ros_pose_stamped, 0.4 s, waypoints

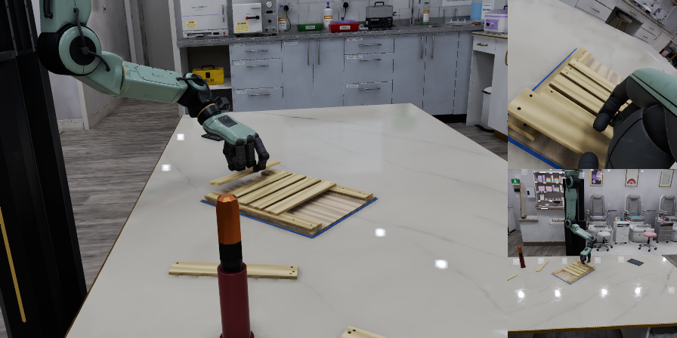R 392 113 33, 17 -6 -98, 71 -68 17, 17, tips 23 31 129, 23 81 130, 8 54 76, -13 52 68. Base. Camera 398 -1089 445, 0 95 -32, 100 -2 -5
pose: {position: {x: 0.3922, y: 0.1135, z: 0.0332}, orientation: {x: 0.914, y: 0.395, z: 0.067, w: 0.063}}
gripper: {position: 0.0171}
thumb: {thumb_x: 0.0226, thumb_y: 0.0312, thumb_z: 0.1286}
index: {index_x: 0.0233, index_y: 0.0813, index_z: 0.1298}
middle: {middle_x: 0.0082, middle_y: 0.0537, middle_z: 0.0759}
ring: {ring_x: -0.0133, ring_y: 0.0517, ring_z: 0.0679}
base: {forward: 0.0000, left: 0.0000, turn_left: 0.000}

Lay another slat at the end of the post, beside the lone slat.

pose: {position: {x: 0.3886, y: 0.1086, z: 0.0292}, orientation: {x: 0.913, y: 0.395, z: 0.071, w: 0.071}}
gripper: {position: 0.0020}
thumb: {thumb_x: 0.0225, thumb_y: 0.0366, thumb_z: 0.1267}
index: {index_x: 0.0241, index_y: 0.0754, index_z: 0.1271}
middle: {middle_x: 0.0082, middle_y: 0.0532, middle_z: 0.0763}
ring: {ring_x: -0.0133, ring_y: 0.0518, ring_z: 0.0679}
